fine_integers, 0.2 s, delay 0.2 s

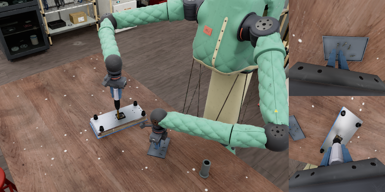R 731 -146 220, 0 0 -100, 58 -82 0, 29. L 675 149 37, 0 0 -100, -91 -42 0, 10. Base. Camera 1261 790 1061, -48 -62 -62, -79 61 0
73097,-14561,22026,29911,9493,-24,2928,67523,14904,3697,26428,-16977,-74,971,0,0,0

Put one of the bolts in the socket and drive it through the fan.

73085,-14563,21676,29937,9483,35,1893,67537,14900,3680,26429,-16976,-79,985,1,5,0
